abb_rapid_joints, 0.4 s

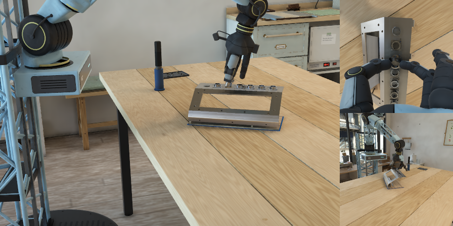R joints 24 45 40 97 -21 62 -47, 687 68 135, -26 10 -96, 34 94 0, 18, tips 0 -24 158, 30 100 174, 0 18 160, -30 106 172. Torso joints 458. Camera 408 -1680 579, 3 95 -31, 100 -4 -3
MoveAbsJ [24.1,45.3,39.5,97.0,-21.4,61.8,-47.3], vmax, fine, tool0;
g_MoveTo 17.9;
Set_thumb [0.0,-23.6,158.1];
Set_index [30.3,100.3,173.7];
Set_middle [0.0,17.5,160.0];
Set_ring [-30.3,105.6,171.5];
Set_torso [457.8];

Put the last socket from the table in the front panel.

MoveAbsJ [23.9,46.7,39.5,95.4,-20.8,63.7,-47.9], vmax, fine, tool0;
g_MoveTo 3.0;
Set_thumb [0.0,-20.7,156.4];
Set_index [30.3,100.8,173.5];
Set_middle [0.0,14.0,158.4];
Set_ring [-30.3,105.5,171.6];
